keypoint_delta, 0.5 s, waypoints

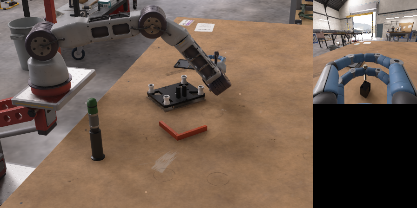R 223 840 2017, -1 0 100, 100 0 1, 0, tips 18 -6 129, 18 5 129, -18 8 129, -18 -7 130. Base. Camera 928, -2 46 89, 100 4 0

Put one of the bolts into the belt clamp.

R500504501496501499505501500t500505497i500491495m500490494r500511493
